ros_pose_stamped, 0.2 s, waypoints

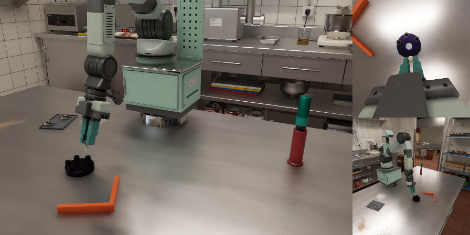R 431 -30 80, 34 -6 -94, -10 -99 2, 13. Camera 1083 568 480, -84 -40 -36, -42 91 0
pose: {position: {x: 0.4309, y: -0.0304, z: 0.0795}, orientation: {x: 0.984, y: -0.048, z: 0.173, w: 0.020}}
gripper: {position: 0.0133}

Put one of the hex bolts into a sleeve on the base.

pose: {position: {x: 0.4311, y: -0.0273, z: 0.0682}, orientation: {x: 0.976, y: -0.049, z: 0.212, w: 0.023}}
gripper: {position: 0.0003}
